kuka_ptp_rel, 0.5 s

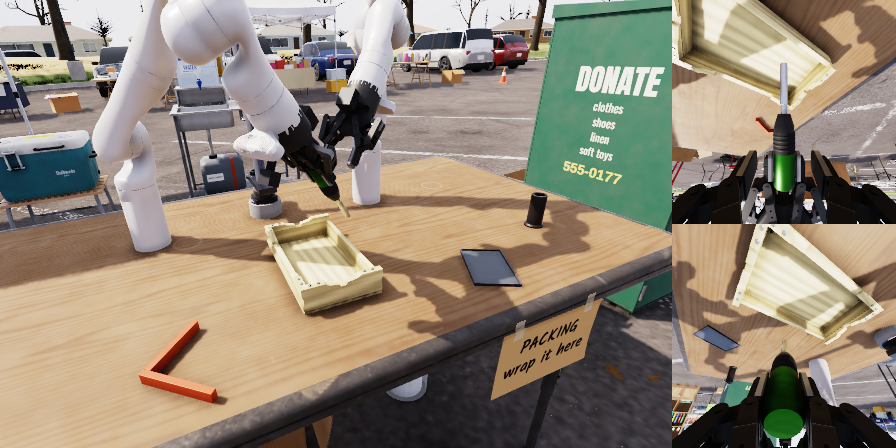R joints 48 42 51 82 -64 96 -50, 457 14 255, -31 54 -78, -87 -50 0, 33. L joints 25 4 8 126 -57 31 -93, 420 76 270, 33 -55 -77, 86 51 0, 58. Camera 1073 -218 460, -83 35 -43, 41 91 -4

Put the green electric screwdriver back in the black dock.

R: GRIP(0.4)
L: PTP_REL {A1 0.04, A2 5.92, A3 -2.37, A4 0.36, A5 -11.02, A6 -3.98, A7 10.17}
